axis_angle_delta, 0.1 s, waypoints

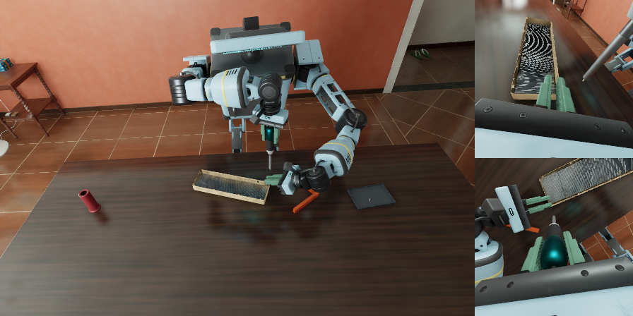R 484 47 246, 1 0 -100, -45 -89 0, 34. L 532 38 72, -43 -78 -46, -88 48 1, 9. Base. Camera 1240 -22 887, -72 -5 -69, 0 100 -8

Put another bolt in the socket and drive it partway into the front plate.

right position: 2.3 -1.0 -2.2; rotation: 0.00 0.00 1.00 8.0; gripper: 2.0
left position: 2.2 -1.2 -0.8; rotation: -0.50 0.16 -0.85 4.7; gripper: 1.0
base: 0.0 0.0 0.0
